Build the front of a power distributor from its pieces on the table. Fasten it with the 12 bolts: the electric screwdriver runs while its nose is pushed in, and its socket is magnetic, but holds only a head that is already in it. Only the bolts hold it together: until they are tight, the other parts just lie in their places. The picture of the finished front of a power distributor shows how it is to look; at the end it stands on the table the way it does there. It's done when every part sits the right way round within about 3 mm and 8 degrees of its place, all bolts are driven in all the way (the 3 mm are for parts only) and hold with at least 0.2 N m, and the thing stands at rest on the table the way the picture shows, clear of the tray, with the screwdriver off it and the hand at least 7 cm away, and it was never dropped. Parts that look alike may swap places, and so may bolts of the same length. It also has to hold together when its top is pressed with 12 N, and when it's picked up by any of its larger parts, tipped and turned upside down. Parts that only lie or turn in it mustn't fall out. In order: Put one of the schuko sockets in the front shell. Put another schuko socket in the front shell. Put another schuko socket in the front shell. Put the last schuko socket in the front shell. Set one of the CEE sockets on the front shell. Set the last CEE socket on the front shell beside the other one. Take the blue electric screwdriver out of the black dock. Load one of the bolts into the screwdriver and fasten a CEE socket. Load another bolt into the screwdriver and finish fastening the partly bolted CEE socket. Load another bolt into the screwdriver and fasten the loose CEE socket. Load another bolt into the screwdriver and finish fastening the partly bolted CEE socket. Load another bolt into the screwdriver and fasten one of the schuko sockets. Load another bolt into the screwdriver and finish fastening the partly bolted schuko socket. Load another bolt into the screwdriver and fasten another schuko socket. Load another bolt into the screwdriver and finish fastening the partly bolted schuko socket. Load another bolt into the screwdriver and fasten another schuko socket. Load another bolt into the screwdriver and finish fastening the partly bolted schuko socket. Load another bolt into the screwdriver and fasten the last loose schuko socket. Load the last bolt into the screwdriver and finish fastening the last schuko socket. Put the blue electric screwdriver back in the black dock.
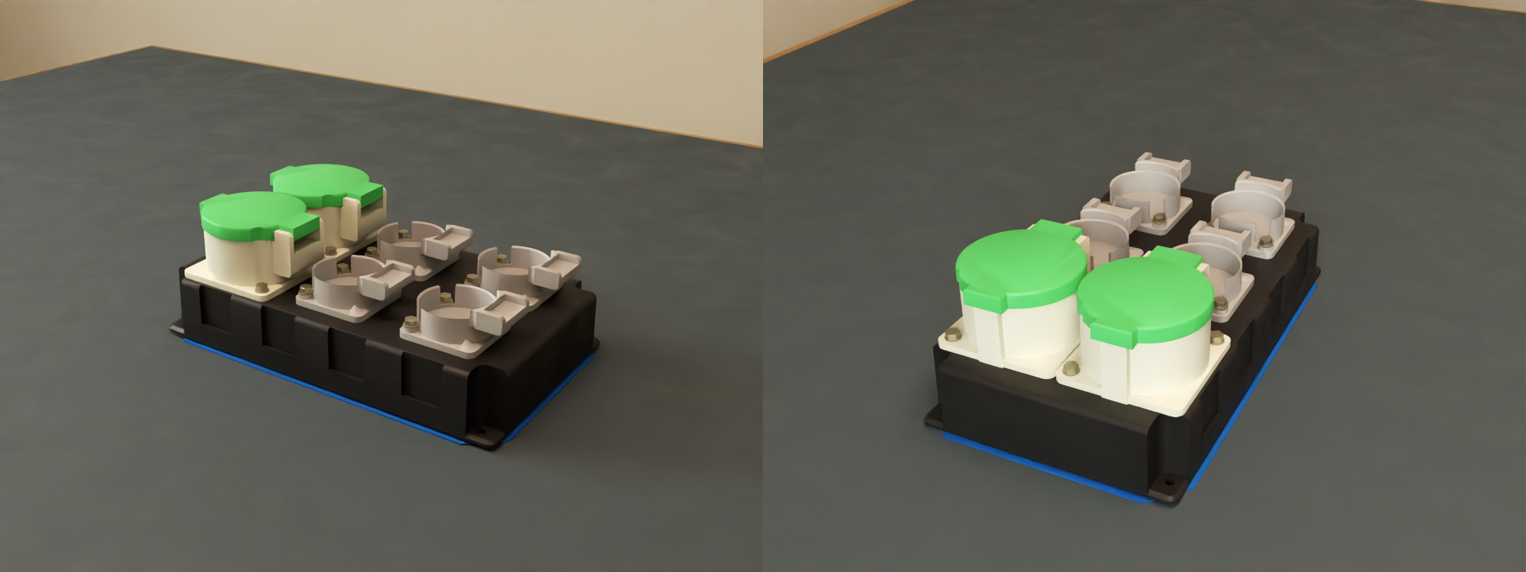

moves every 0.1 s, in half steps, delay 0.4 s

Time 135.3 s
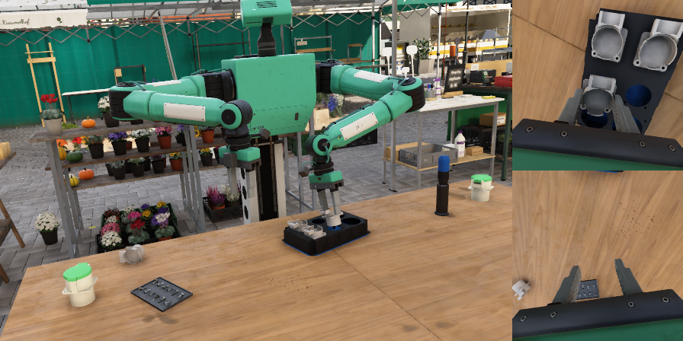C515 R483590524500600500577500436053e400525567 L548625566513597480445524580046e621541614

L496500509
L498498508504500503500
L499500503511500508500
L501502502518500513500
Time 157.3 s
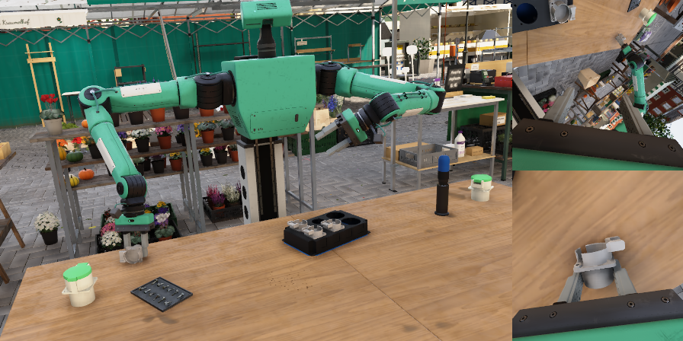C515 R393644553498598481401500511042e354530622 L544572580414550508452425455071e651550648

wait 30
R501492502
R501478502
R503462501
R504450503
R515446506500496500500
R540444510504488498500
R568448515507480496500
R589456520511474494500
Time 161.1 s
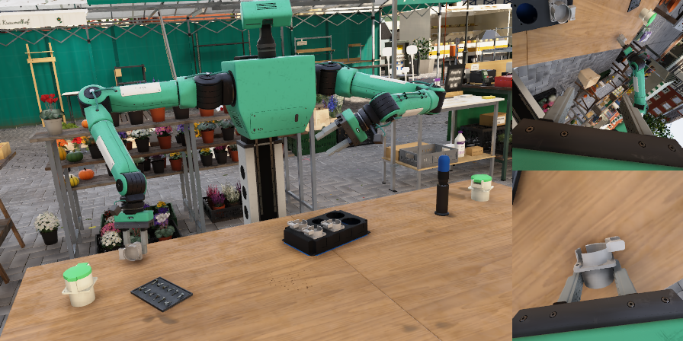C515 R393641553498598481401500511042e353529624 L544572580414550508452425454071e651550648

R598462524512468493500
R600466524511466491500
R601466526512464489500
R601466526511462487500
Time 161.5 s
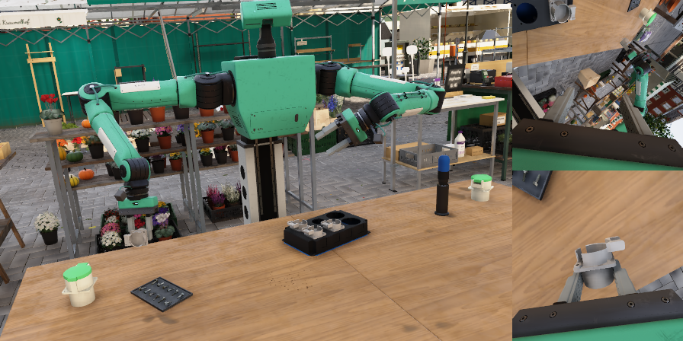C515 R401630555501599483400501503042e353527628 L544572580414550508452425455071e651550648

R601464526511460487500
R601464526510458485500
R601464526509456484500
R600464524508456482500e528510443
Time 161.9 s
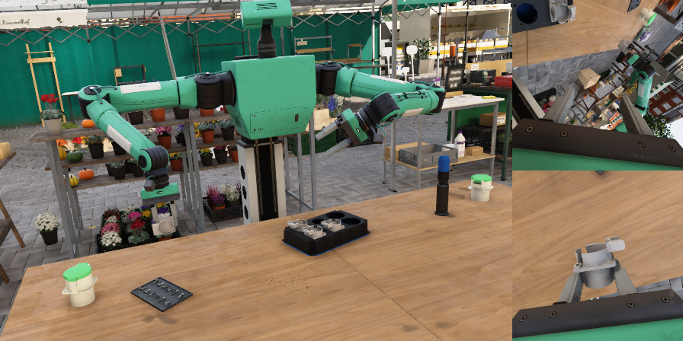C515 R421623559509599492402508480042e354529621 L544572580414550508452425454071e651550648

R601462526507456480500
R603462525506458478500e535508439
R601464526505458477500 Le498508496
R600462524503458476500e541508438 L501498502500500500500
